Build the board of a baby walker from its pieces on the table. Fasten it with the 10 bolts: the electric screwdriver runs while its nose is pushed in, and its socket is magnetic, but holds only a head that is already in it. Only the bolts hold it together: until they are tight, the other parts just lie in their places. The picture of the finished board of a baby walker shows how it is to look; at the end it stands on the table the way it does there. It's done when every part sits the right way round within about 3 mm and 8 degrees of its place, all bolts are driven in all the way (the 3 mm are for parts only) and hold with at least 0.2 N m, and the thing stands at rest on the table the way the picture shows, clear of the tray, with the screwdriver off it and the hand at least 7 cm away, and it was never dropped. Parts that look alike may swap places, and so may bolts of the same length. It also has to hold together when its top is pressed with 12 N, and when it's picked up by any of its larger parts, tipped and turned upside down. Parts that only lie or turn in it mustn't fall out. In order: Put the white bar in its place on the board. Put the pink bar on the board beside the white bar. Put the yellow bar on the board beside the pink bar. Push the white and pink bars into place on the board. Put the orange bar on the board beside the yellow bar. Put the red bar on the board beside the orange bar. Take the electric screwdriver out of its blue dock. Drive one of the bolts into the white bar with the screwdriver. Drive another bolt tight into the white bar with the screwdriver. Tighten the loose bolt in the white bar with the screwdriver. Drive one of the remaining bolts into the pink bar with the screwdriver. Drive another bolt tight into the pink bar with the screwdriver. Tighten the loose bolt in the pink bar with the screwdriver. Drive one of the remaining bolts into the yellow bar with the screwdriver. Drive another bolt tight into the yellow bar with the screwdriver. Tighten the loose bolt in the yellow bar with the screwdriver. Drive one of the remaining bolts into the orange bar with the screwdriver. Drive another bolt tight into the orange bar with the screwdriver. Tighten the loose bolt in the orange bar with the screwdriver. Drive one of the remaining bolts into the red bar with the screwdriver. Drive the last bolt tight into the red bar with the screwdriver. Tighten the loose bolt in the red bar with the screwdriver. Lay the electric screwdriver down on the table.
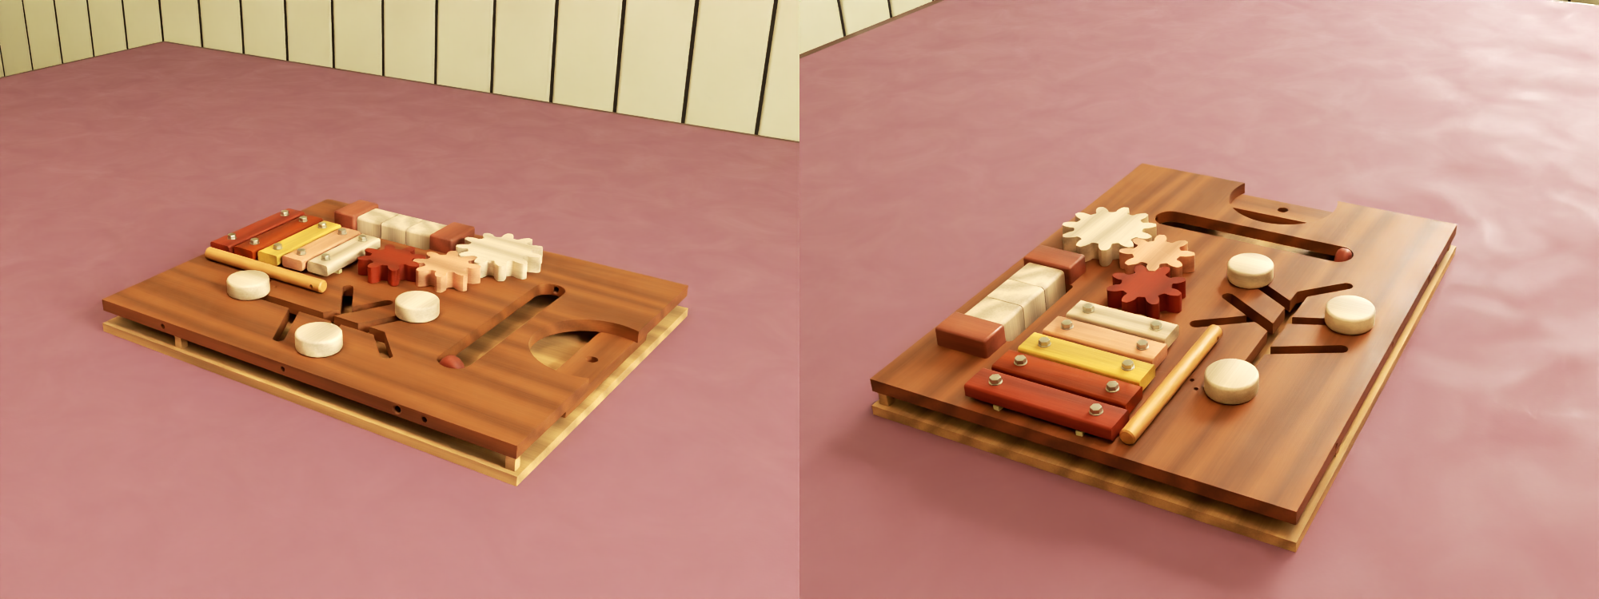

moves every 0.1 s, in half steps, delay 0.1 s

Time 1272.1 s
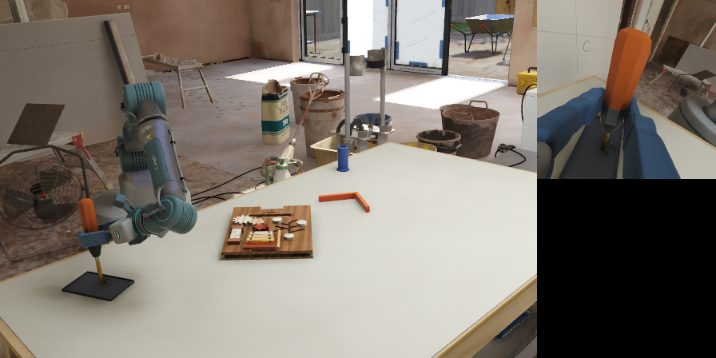C519 R386638575413531539540500591033e416569628

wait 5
R499498503
R501498502
R509498500500496500500
R519498498500490500500
R527498497500486500500
R529498497500484500500
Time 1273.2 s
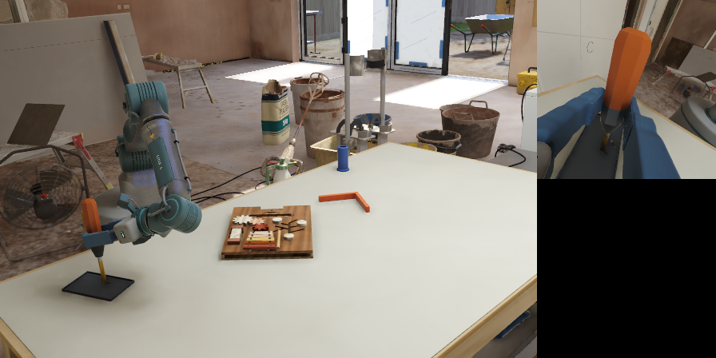C519 R389638575411531534536500593033e417568629

R528498496499484498500
R530496496499484498500
R530496495499486498500
R530496496500486500500
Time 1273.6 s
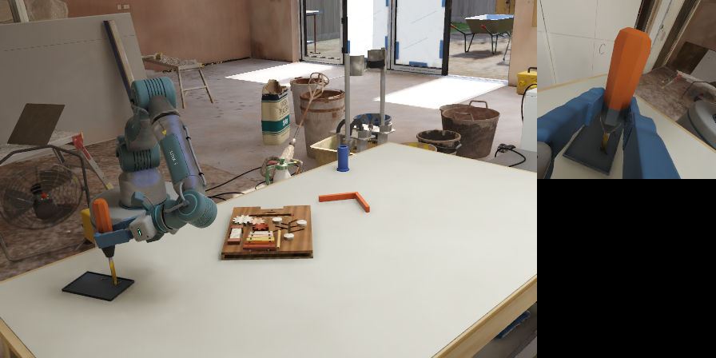C519 R396638573408531523524499597033e423566632

R528496495500488500500
R526496499
R518498501498498500500
hold
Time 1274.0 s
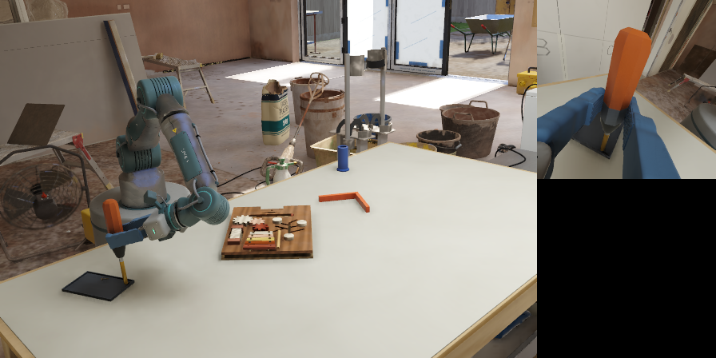C519 R401638572407531518518499598033e425566633

hold
hold
hold
hold
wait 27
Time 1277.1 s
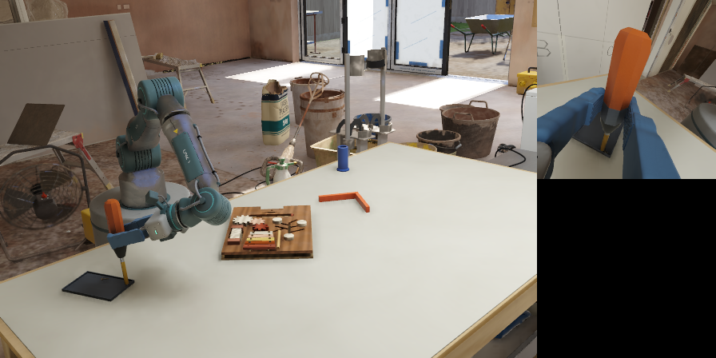C519 R401638572406530517518500598033e426567633

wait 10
R500496502
R500494502
R500492502500498498500
R498486500501496496500
R494480499503492491500
R483484495504486485500
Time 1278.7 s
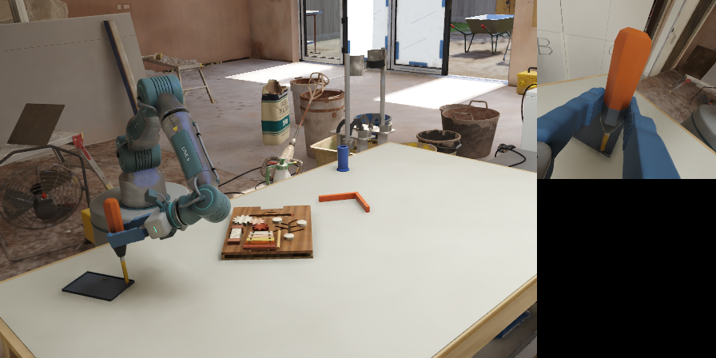C519 R401636572407533516516498599033e426566634

R474490489506480481500
R470496483508476477500
R473498481509474476500
R475500479509474476500
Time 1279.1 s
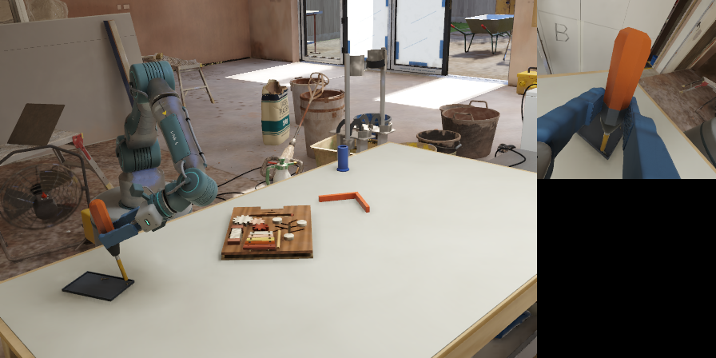C519 R394636568412548502497490599033e419555641

R476502480508474475500
R477504477510474475500
R480504476509476475500
R482508475508476475500
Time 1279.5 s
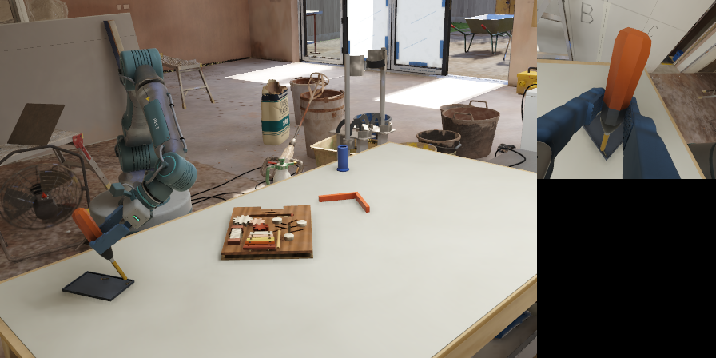C519 R390637563422561492478485597033e413549645

R482510476508474475500
R483512475509474475500
R486512475508474475500
R488514474507474475500
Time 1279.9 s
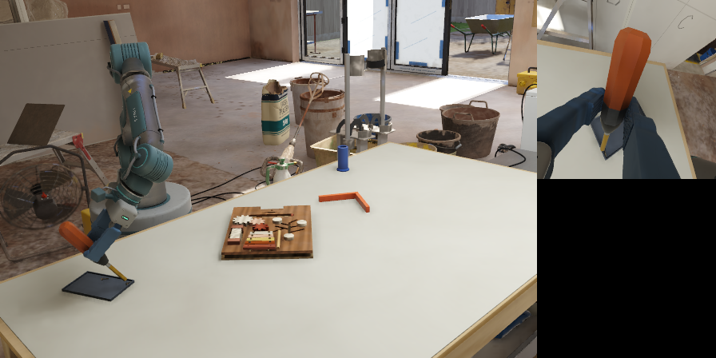C519 R386641556439577483455485588033e404544648

R491514475509476475500
R495516474510476476500
R497518472509474475500
R497518473509474474500
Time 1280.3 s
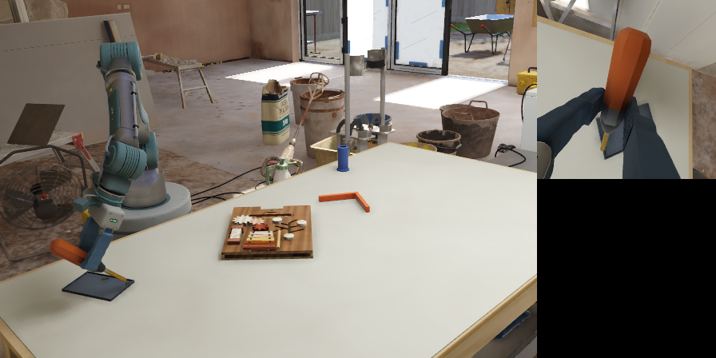C519 R384645551456587480439487579033e400544647

R496518476507476475500
R500520476507476474500
R504520479507476476500
R504518483505480482500
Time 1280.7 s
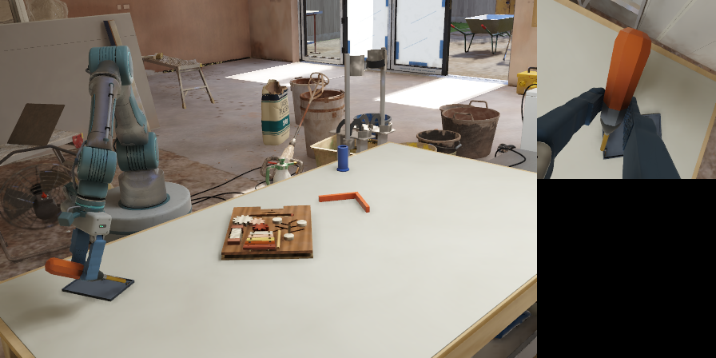C519 R384651544479596480423497563033e393547643

R502514490503486487500
hold
R501498502
hold
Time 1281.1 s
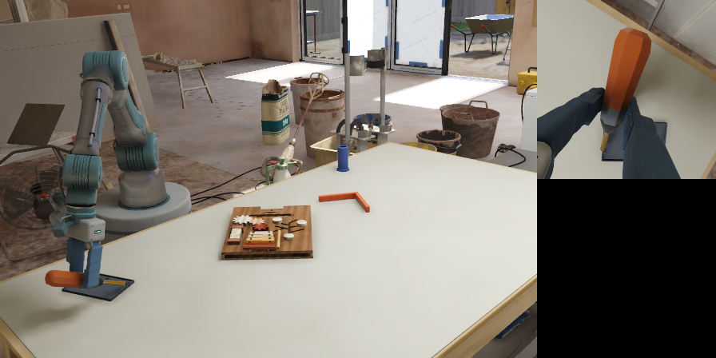C519 R384654542486597480419500558033e391548641

hold
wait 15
R500494503499500498500
hold
hold
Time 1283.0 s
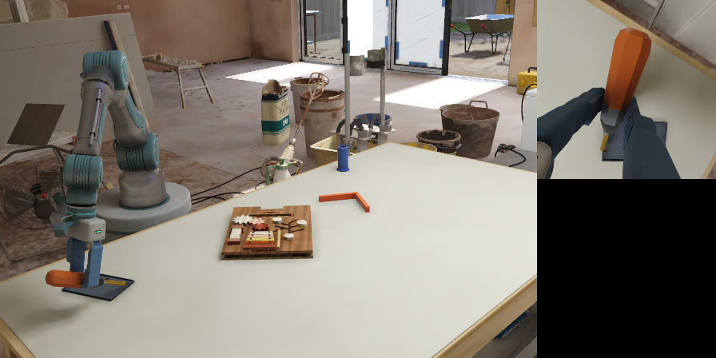C519 R384654542486597480419500558033e391548641

R502494503500500500500
hold
hold
hold
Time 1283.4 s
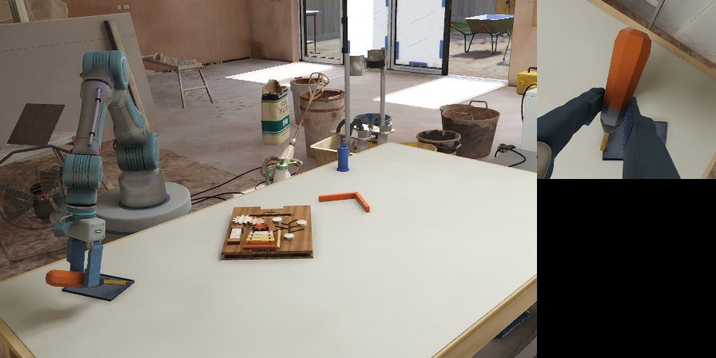C519 R384654543486597480419500558033e391549641

hold
hold
R500494503
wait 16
R500496503
R497498507500498500500
R497500510
R498500511500498500500
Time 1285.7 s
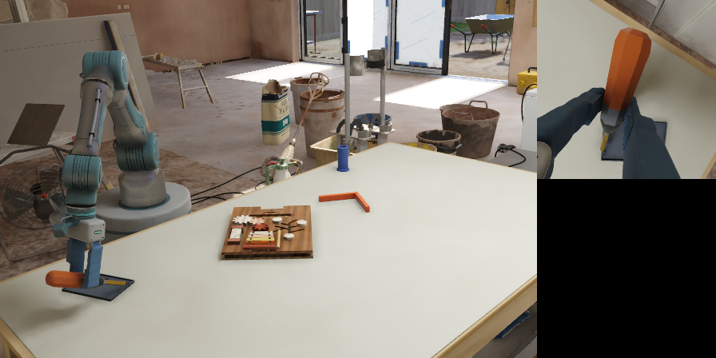C519 R384655543486597480418500558033e391549641

R498500511
R500502507
R502504506499498498500
R505504507
